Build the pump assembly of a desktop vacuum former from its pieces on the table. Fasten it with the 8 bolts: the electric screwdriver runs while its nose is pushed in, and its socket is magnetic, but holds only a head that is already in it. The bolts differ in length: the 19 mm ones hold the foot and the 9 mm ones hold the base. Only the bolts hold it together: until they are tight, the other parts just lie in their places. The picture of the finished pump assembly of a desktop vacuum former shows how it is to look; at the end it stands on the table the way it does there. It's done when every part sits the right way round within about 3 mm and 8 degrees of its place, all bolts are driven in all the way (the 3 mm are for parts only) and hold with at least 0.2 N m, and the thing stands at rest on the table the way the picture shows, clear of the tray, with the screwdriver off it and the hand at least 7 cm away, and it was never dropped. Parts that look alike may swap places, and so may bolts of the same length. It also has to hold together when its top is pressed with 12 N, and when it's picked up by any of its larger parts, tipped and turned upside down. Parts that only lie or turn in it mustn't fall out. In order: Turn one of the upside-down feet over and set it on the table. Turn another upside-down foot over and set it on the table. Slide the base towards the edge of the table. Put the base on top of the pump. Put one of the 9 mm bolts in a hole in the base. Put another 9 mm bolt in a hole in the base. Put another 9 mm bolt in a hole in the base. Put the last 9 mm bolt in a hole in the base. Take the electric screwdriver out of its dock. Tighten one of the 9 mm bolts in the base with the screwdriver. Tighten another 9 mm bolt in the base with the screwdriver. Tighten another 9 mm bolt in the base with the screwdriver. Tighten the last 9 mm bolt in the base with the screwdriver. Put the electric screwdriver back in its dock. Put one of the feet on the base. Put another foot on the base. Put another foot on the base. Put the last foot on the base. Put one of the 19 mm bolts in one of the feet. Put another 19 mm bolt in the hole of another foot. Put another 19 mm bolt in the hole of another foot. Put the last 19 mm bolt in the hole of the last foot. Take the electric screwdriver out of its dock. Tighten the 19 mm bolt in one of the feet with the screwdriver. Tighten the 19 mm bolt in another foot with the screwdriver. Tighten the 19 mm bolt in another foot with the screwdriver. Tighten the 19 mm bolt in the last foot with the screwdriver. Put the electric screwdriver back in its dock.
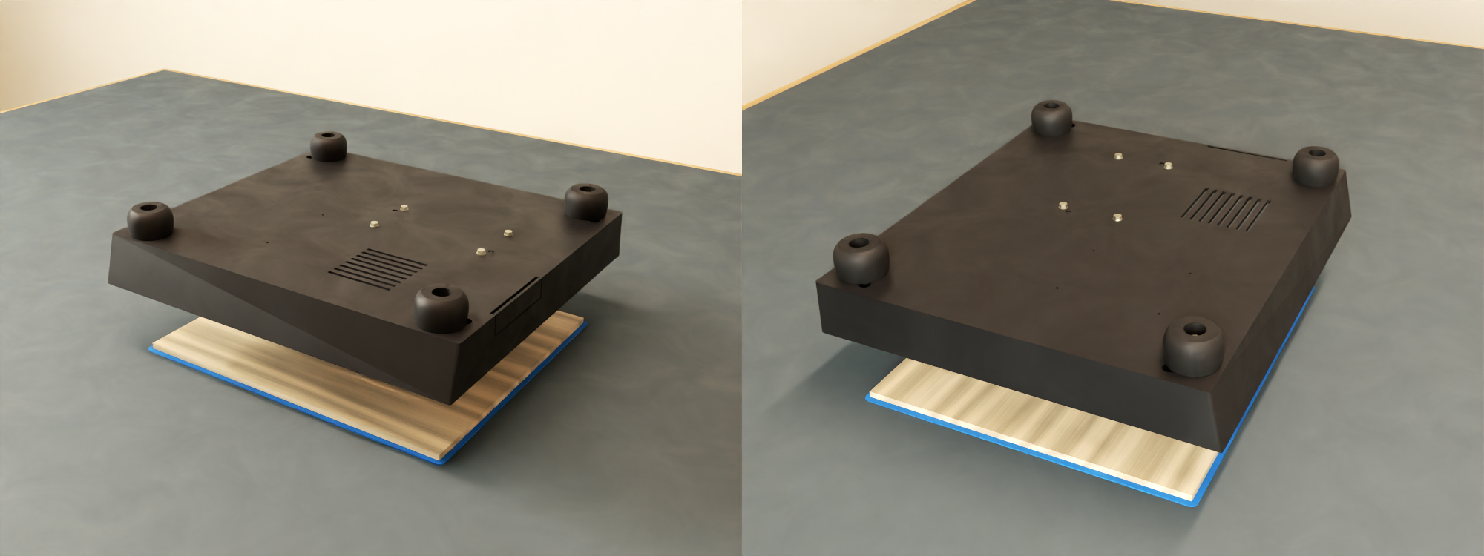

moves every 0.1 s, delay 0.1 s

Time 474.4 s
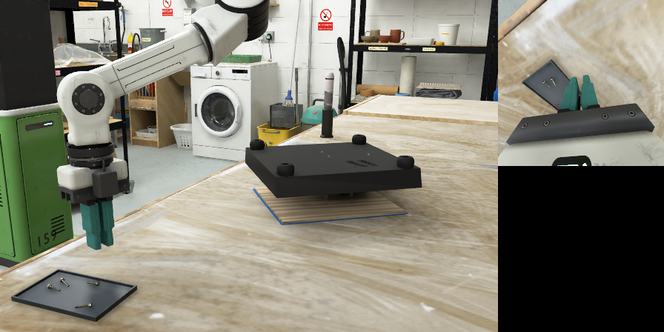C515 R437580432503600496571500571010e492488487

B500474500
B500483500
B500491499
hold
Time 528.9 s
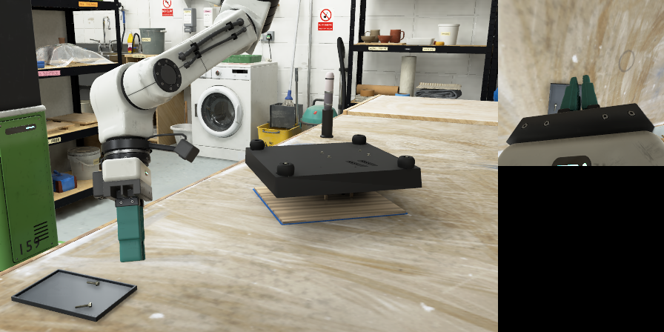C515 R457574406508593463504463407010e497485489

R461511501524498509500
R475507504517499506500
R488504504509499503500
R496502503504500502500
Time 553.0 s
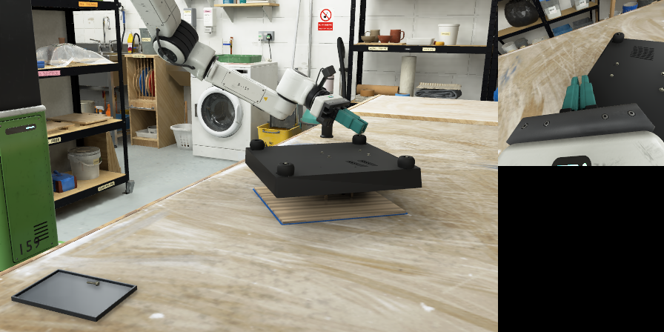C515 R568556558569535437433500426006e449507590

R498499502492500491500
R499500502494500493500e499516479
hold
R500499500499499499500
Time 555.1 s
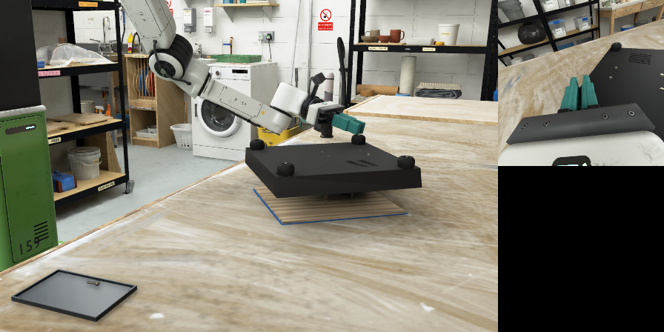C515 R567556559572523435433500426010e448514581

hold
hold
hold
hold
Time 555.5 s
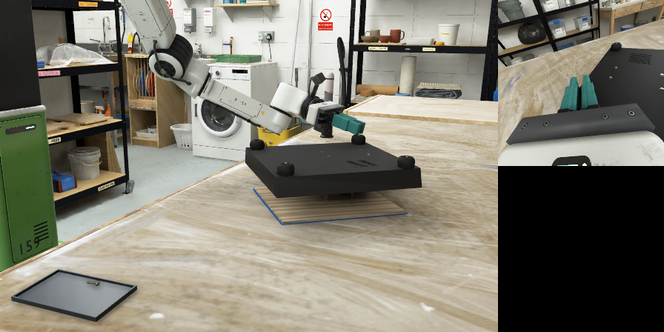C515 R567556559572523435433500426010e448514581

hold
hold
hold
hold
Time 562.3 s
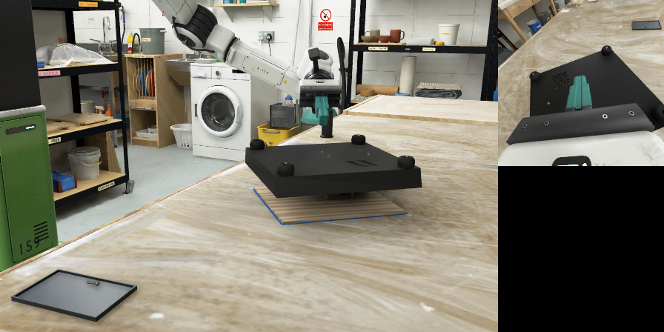C515 R537546527493547412400500508000e465493596

R462503457509537497500e543481481
R461503458508537495500
R461505460507537494500
R460507461507537494500e541486466
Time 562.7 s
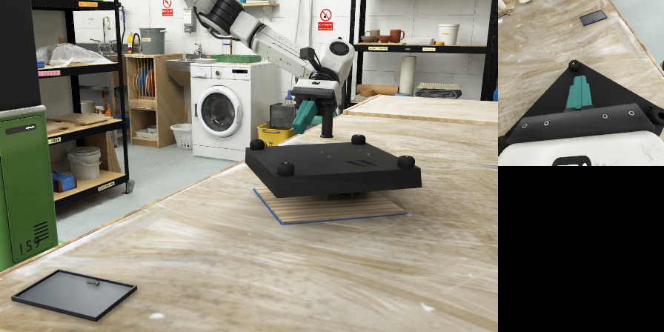C515 R521547509453558434418500558000e482486589

R460507460506537492500
R461507460505536491500
R462507460504536491500e534490447
R464508461503536491500
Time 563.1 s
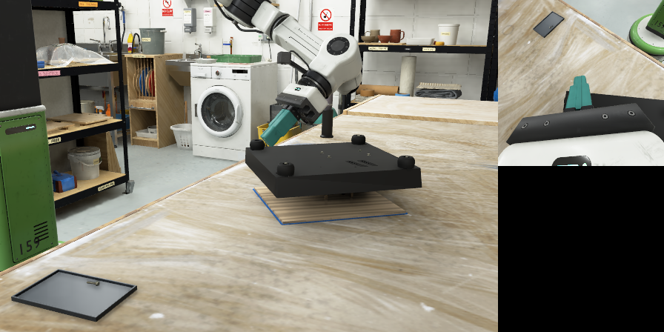C515 R503551490433570475466500594000e502480567

R463508461501536490500
R463509462499536490500e521493435
R464510462498536490500
R465511462497536490500
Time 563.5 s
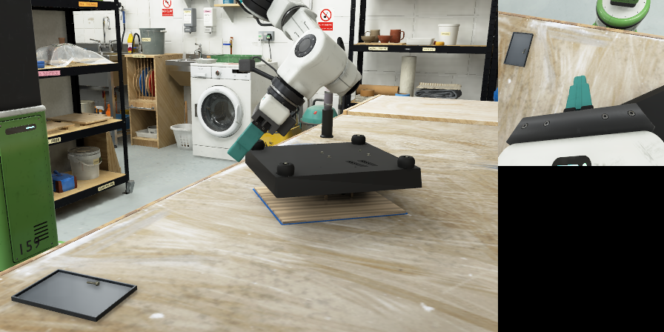C515 R487555474441580511518500598000e511477539

R465511461496536491500
R465511462495536491500e497496428
R467512463494536492500
R468513464492536493500
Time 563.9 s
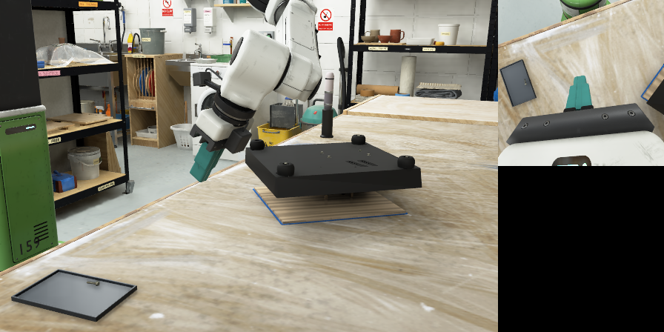C515 R473560458464588532566500575000e510476509

R469513464491536494500e480496441
R468514464491536495500
R469514462490536496500
R469515462490536498500e472500454
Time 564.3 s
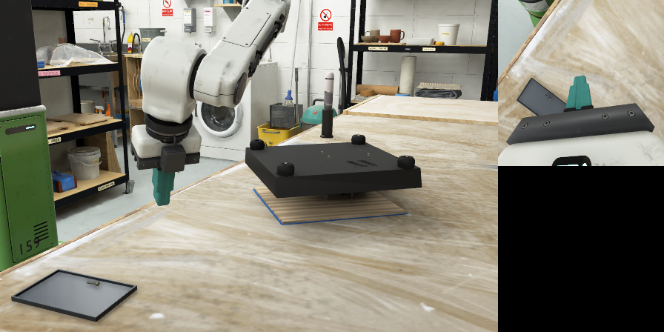C515 R459566442489594533595500531000e500476486

R470516463490535499500
R471518465490535500500
R474518468491533501500e472504472
R478517474494527502500
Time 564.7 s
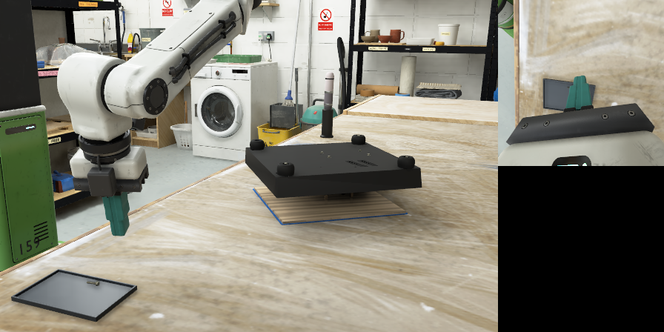C515 R447573427504598521598500480000e488477470

R486515483496516501500
R493511492498507501500
R497505497
R499501499500500500500
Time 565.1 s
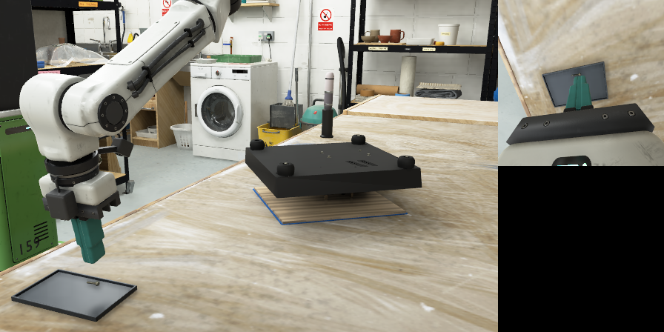C515 R442579420507599516591500460000e482479467

hold
hold
R500500501
hold
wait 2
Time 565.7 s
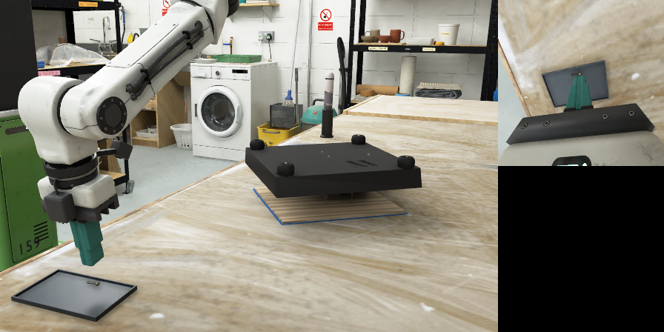C515 R442579420507599516592500460000e482479467

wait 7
R500501501
R501505504
R502509509
R504512513
R504513513
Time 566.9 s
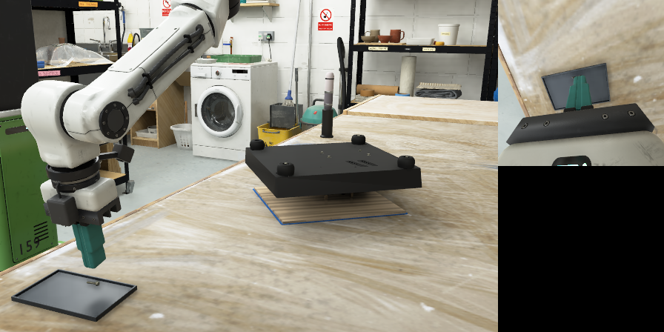C515 R442582423507598516592500460000e483481469

R503511510e502503504
R501508506
R501505502
R500505501
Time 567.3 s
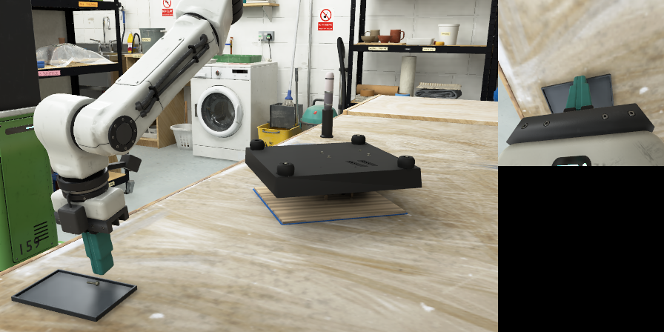C515 R443586426507599516592500460000e484482470

R500505500
R500504500
R499502499
R498500497
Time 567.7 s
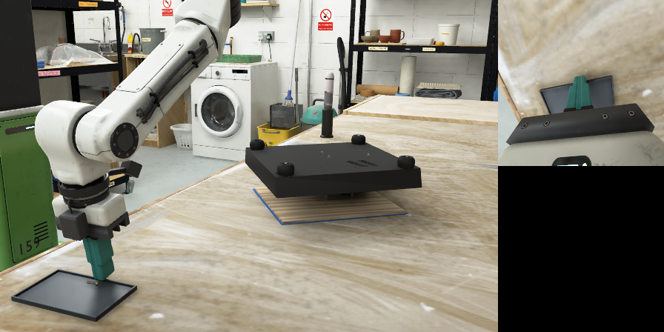C515 R443588427507598516592500460000e483484470

R498500497
R499500497
R499500497
R498499496
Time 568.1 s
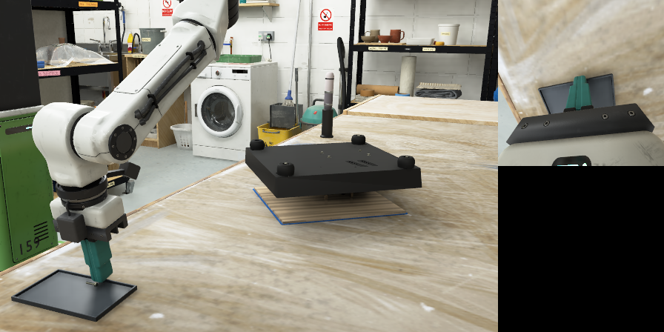C515 R443588425507598516592500460000e482484470

R498499496
R499497497
R500492500
R498486497
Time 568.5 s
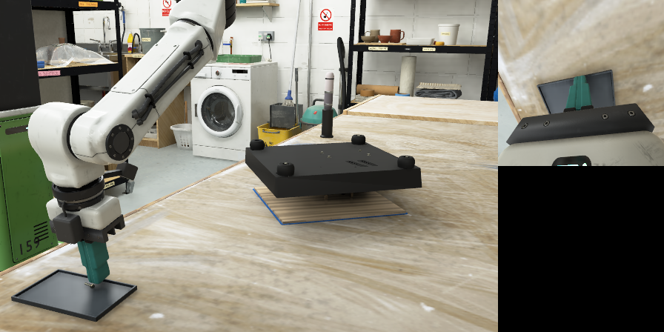C515 R442587424507598516592500460000e481484469

R494482487
R491482480
R492486482
R495492488e494494491
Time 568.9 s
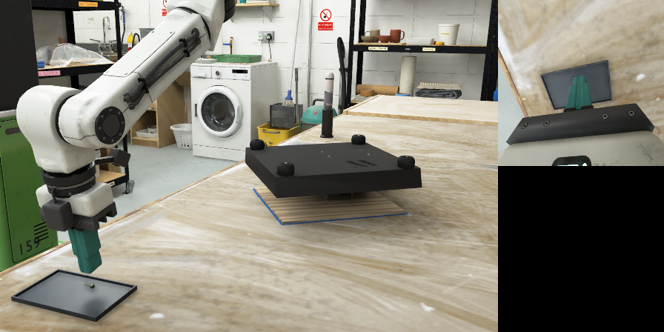C515 R440580418507599516592500460000e479481465

R498496495
hold
hold
R500500500
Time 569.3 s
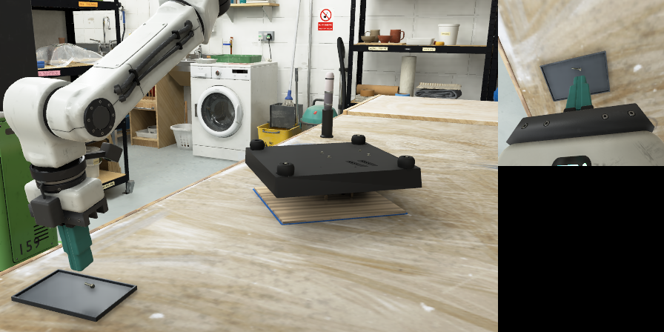C515 R439579416507598516592500460000e479480464

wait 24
R500500500499502500514
R500500499499506500511
R501500498498513501500
R502501498496521503500
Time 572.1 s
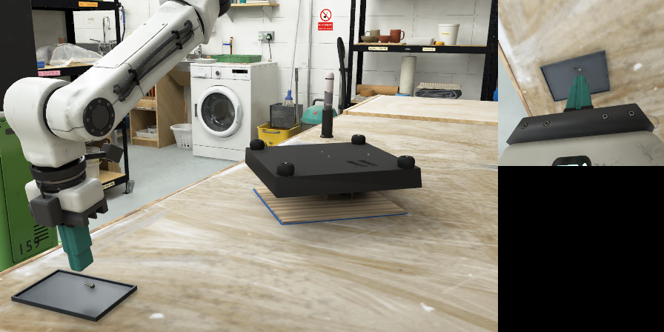C515 R439579416508599514589500454000e479479464

R502501498495527504500e510495505
R501501499495532505500
R501501500495535505500
R501500501496535506500e511495508
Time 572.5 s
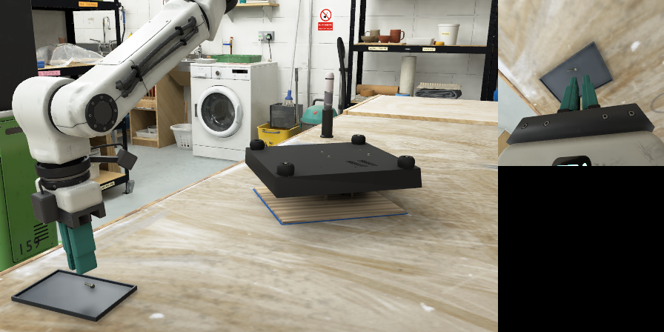C515 R440580415506600506568500426011e482478465

R500500502497535506500
R500500502498536505500
R499500504499536504500e506497503
R499498506500536503500
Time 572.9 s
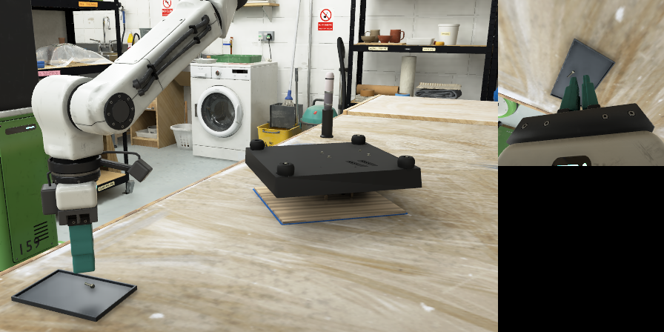C515 R440580416499600499516500401011e487476469

R498497507500536502500
R498497509500536502500e503494500
R497497510500535501500
R496497510500532501500
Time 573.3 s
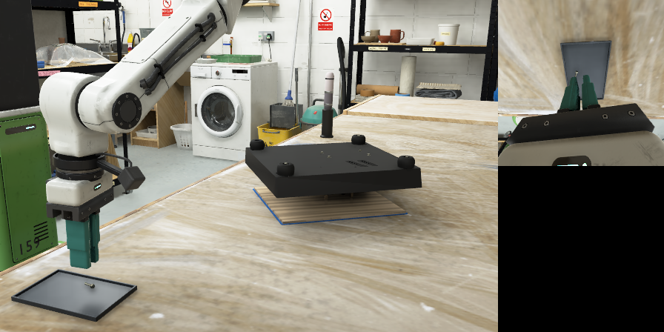C515 R439579419496600501464499407011e488474469

R496499509501526500500
R499503506501516500500
R499504503500508500500
hold
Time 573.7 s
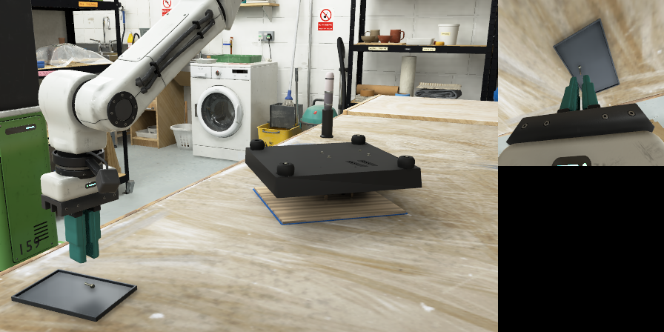C515 R438579422496600503436500423011e488474469

R499501500500501500500
R500500500
hold
hold
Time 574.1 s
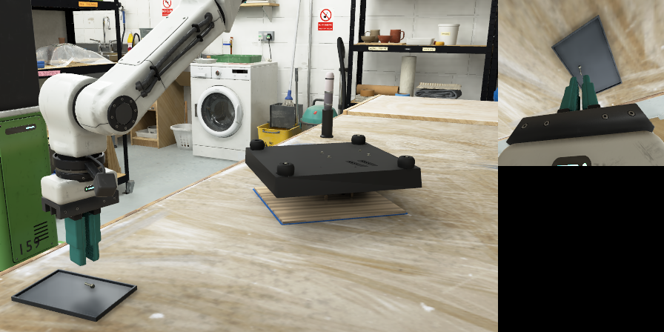C515 R438580423496600503435500424011e488474469

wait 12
R502503499
R505508496
R508512493500499501500e496507500
R509515492
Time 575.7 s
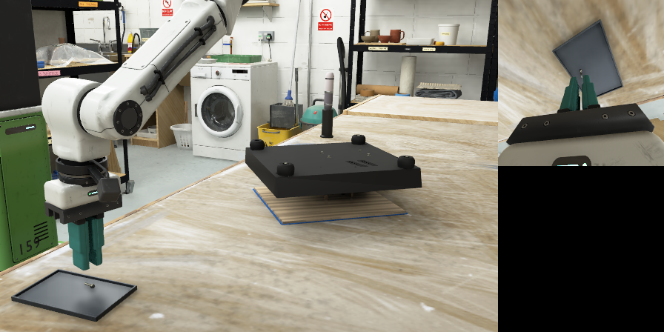C515 R439582421496600503435500424011e488475469

R509514493
R505511496
R502507498
R500506499
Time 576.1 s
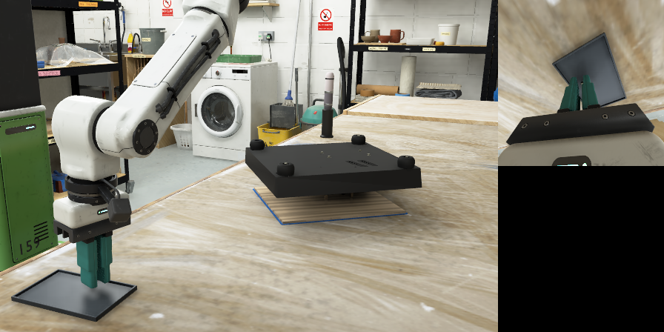C515 R442588419495600503436499423011e485479470

R501506499
R500506500
R500504500
R500502500
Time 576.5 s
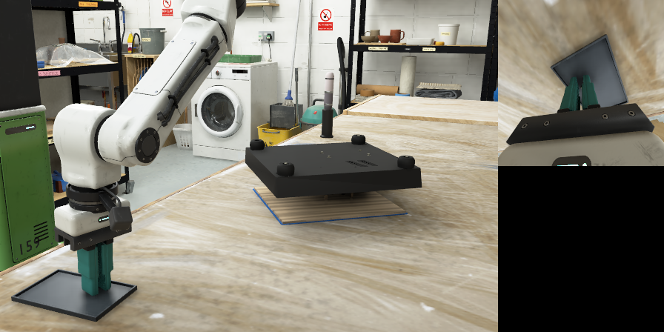C515 R442590419495600503436499423011e484481470

R500501500500500500489
hold
hold
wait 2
R500501500
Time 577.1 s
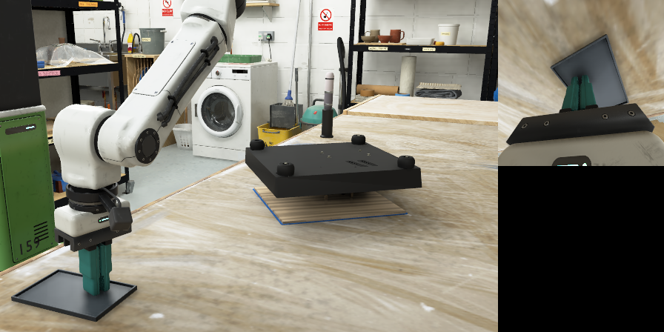C515 R442590419495600503436499423006e484481470

hold
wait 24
R500495500
R500489500500499500500
R506487506499490498500e511488502
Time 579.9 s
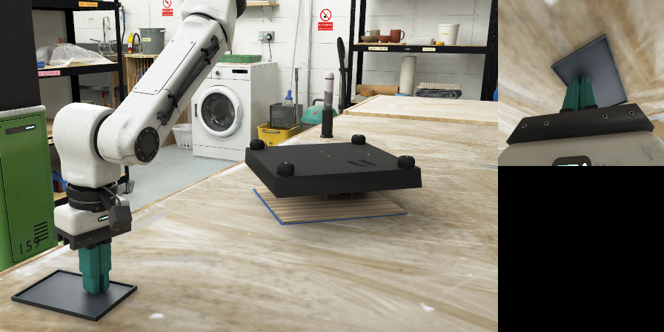C515 R443588419495600503436499423006e485480470

R512490514498480497500
R519491523498473495500
R523491529498470494500e523486517
R525490533498469493500
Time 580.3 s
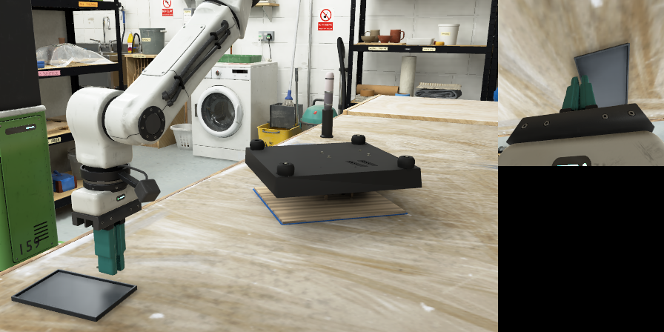C515 R448584426500600500462500408006e491476473

R527489536499468492500
R527489539500466491500
R527490542501464490500e517494523
R526489543502463490500
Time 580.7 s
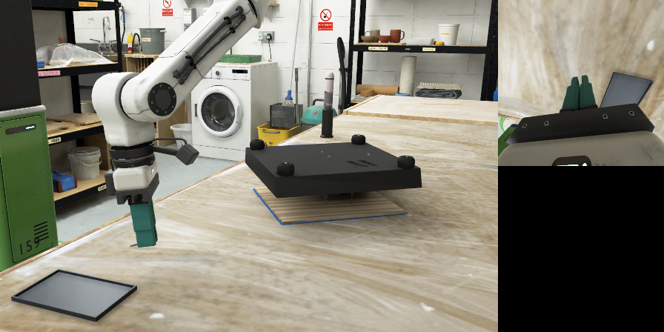C515 R461579444514599502515499401006e502471485

R525488542503464491500
R524488542505464492500e514498525
R523488542506464492500
R520488541507464493500
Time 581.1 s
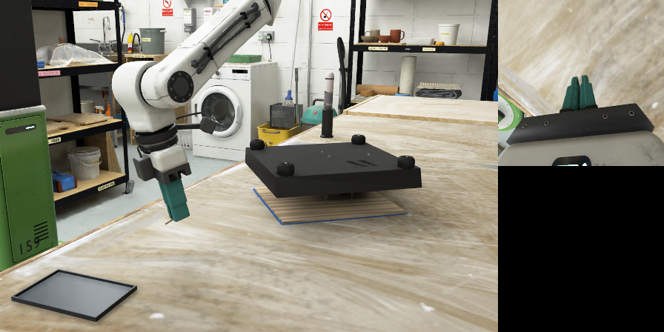C515 R471574461521596516563499422006e509469497

R518487539507463494500
R517487537508463495500e509499529
R517487536509464496500
R516488534509464497500
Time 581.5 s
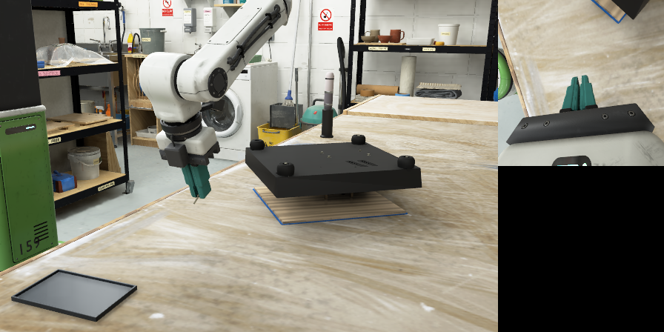C515 R479569477514592537594500465006e513469510

R515489533509464498500
R515489531509464499500e505499537
R514488530509464501500
R515488530509464502500
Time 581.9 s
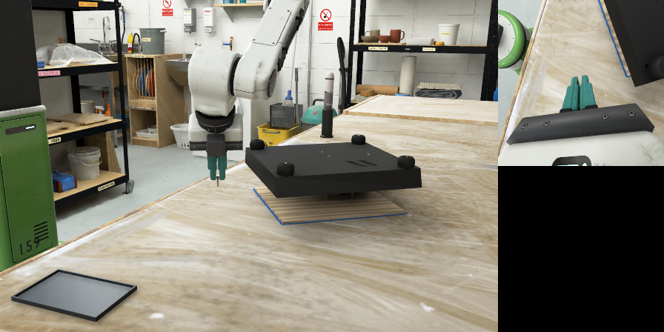C515 R485564491491586550598500517006e515469526

R515488529508464503500
R514488527507464504500e498499545
R514488526507464504500
R513488526506464505500
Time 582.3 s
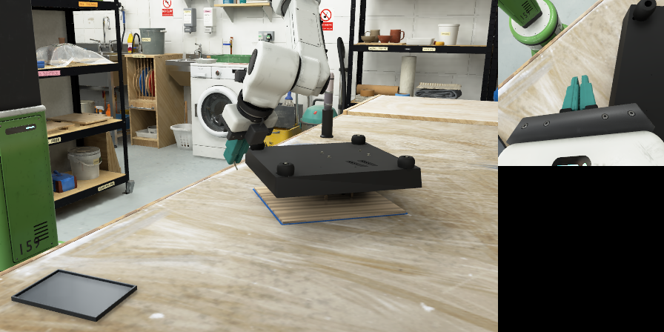C515 R491559502461579546576500565006e514469545

R513487526505464506500
R513488526504464507500e485501546
R514489524503464507500
R514490523502464507500
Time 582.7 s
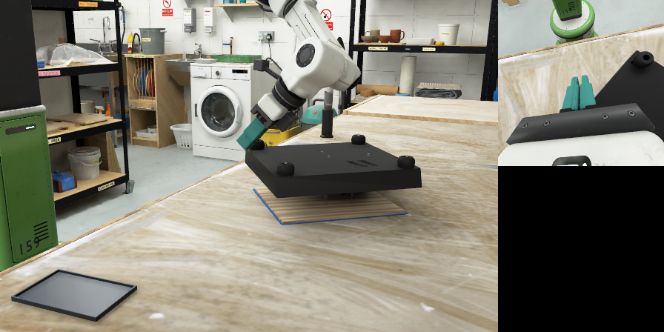C515 R497554513435572523533500595006e507470565

R514490522502464507500
R513490522501464507500e473505541
R513490521499464507500
R514491522498464507500
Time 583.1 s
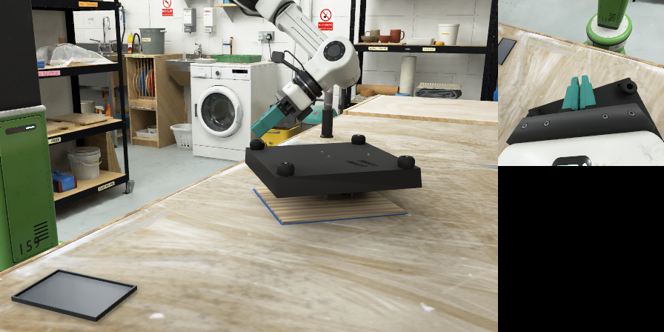C515 R503550522425565485480500598006e496472583

R514491522497464506500e462508537
R512492522497463506500
R511493521497463505500
R511496520496463504500e450512531
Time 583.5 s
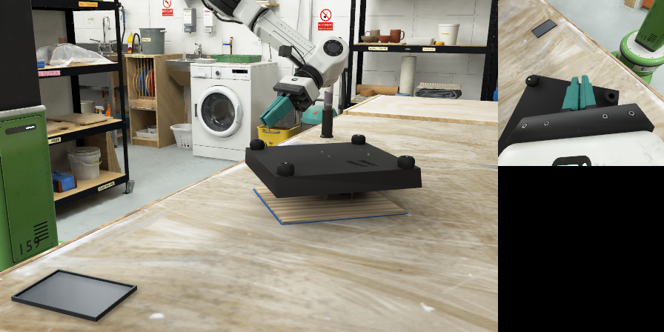C515 R507547530436558449438500578006e483475595

R510498520496464503500
R507504517496466502500
R505508512497469501500
R503511506499477500500
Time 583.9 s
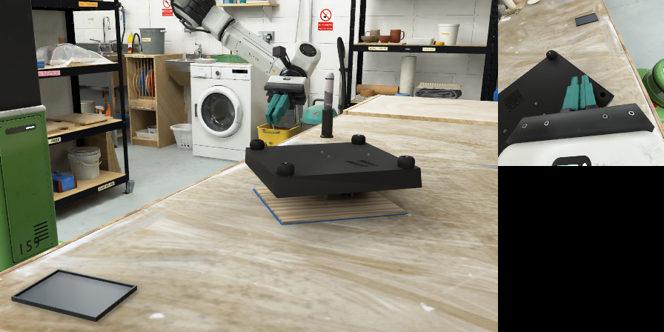C515 R511548539472552419406500533006e455483607

R501511502500487500500e479508503
R501508500500494500500
hold
hold
